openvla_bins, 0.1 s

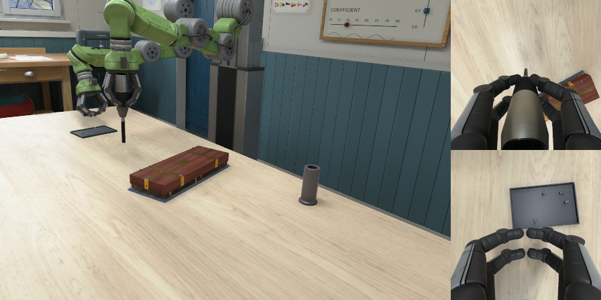R -532 -138 1516, 24 97 3, -72 20 -67, 3, tips 18 -10 130, 18 9 130, -18 9 130, -18 -9 130. L -304 -142 1098, -6 95 32, 92 -7 39, 12, tips 20 13 145, 18 -15 145, -18 -12 144, -18 12 144. Base. Camera 423, 5 -95 -32

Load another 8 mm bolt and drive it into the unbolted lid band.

127 133 125 148 117 143 15 128 128 128 128 128 128 128 128 128 128 128 128 128 128 128 128 128 128 1 128 128 128 128 128 128 128 128 128 128 128 128 128 128 128
